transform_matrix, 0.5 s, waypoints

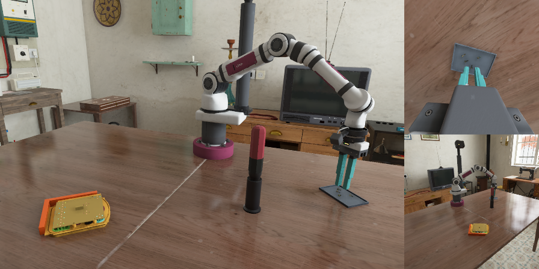R 190 471 46, 0 -1 -100, 64 77 0, 14. Camera 1018 343 416, -89 -34 -30, -37 93 2
matrix: -0.768 0.641 0.000 0.190 0.641 0.768 -0.005 0.471 -0.003 -0.004 -1.000 0.046; gripper: 0.014

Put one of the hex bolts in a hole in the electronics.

matrix: -0.777 0.630 0.001 0.198 0.630 0.777 -0.004 0.465 -0.003 -0.003 -1.000 0.016
